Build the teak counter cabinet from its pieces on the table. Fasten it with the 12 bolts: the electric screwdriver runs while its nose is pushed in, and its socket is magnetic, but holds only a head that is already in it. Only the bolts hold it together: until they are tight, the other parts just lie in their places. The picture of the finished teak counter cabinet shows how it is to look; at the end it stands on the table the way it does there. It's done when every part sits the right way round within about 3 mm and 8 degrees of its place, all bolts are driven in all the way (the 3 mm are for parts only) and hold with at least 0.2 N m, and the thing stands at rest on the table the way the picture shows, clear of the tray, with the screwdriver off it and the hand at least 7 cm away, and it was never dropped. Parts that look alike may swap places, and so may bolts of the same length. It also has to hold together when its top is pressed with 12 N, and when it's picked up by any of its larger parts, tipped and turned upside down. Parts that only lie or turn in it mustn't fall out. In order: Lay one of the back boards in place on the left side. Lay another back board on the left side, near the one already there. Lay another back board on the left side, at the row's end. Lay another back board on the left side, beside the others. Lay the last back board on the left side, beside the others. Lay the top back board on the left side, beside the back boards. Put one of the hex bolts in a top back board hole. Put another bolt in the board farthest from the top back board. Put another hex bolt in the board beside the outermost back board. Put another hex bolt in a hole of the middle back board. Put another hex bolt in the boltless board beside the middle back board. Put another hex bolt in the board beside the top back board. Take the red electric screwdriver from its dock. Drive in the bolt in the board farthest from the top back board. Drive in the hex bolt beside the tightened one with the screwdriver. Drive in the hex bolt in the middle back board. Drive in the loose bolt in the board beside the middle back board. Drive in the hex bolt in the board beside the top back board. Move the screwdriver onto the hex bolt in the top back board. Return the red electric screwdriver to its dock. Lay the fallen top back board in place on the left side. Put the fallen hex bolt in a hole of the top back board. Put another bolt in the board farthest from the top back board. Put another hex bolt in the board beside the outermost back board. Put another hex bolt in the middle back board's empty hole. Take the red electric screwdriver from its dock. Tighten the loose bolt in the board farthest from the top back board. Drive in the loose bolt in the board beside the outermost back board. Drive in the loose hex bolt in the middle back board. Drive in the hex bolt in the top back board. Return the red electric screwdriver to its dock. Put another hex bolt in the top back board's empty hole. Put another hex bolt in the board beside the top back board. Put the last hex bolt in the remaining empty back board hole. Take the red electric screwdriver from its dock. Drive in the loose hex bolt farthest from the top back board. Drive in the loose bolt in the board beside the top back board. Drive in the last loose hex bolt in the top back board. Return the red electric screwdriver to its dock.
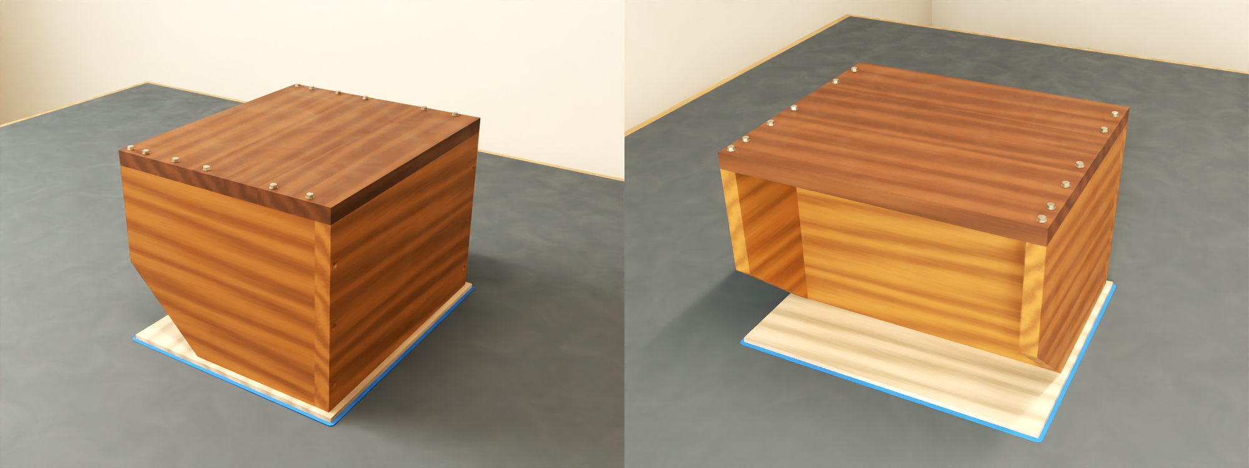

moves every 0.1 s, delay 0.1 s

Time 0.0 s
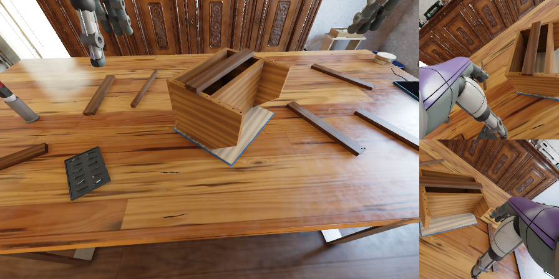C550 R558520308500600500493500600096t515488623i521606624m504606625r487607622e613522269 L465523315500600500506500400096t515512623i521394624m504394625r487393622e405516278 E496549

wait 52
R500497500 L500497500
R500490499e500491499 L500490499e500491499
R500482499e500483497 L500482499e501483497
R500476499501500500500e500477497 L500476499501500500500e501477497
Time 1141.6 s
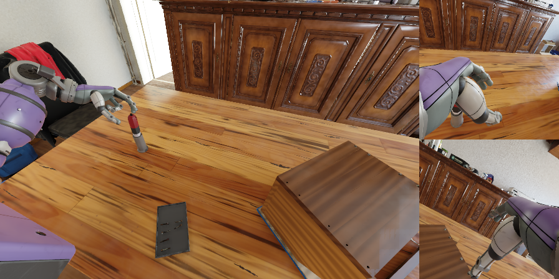C545 R617566313502585553524448582096t515487623i524605624m506606625r490541566e614568199 L421579352567571478471497404056t515489624i524418625m507418625r490460567e390566270 E516544

E333511
E339511
E352510
E370509
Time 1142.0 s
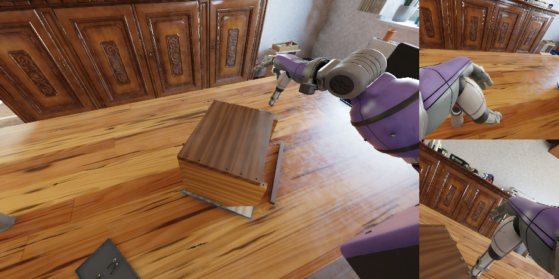C548 R531564369466585541463448577096t515487623i524605624m506606625r490541566e605567283 L359578268564571528543497410056t515489624i524418625m507418625r490460567e391565186 E474547

E394507
E422505
E452503
hold
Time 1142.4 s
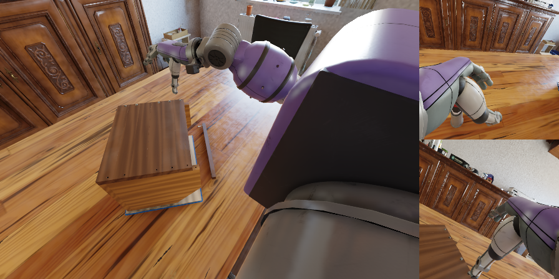C550 R459564366451585520430448550096t515487623i524605624m506606625r490541566e566566327 L358577195543571556581497442056t515489624i524418625m507418625r490460567e425564139 E445549

hold
hold
hold
hold
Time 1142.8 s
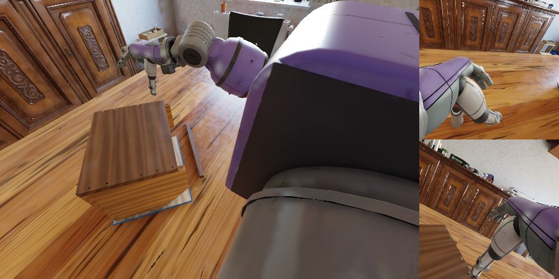C550 R448564362449585515427448544096t515487623i524605624m506606625r490541566e558566332 L361577183538571559586497449056t515489624i524418625m507418625r490460567e433564133 E441549

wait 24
Rt500503501i500497501m500499500
R505502500501500499500t500509502i500491501m500493500 L500498503499499503500
R511506500503499499500t500513501i500486501m500488500 L500495508498499507500
R521512500506498497500t499512500i500488500m500488500 L500492516496498512500
R532518500508496495500t499510500i500490500m500488500 L500489523494496518500
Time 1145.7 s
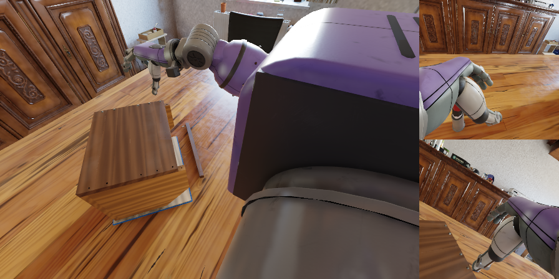C550 R452565363450585518425447541082t516499625i524593626m506597625r490541566e560566331 L360576186532575558586502450056t515489624i524418625m507418625r490460567e434564132 E441549

R537523499509495494500t500511500i500489500m500488500 L501486527493495522500
R539527500509495492500t500513500i500489500m500488500 L501485529492495524500
R537530499508493490500t500511500i500489500m500488500 L501485530492495524500
R534532498506492489500t500509500i500495500m500493500 L501486530493495524500
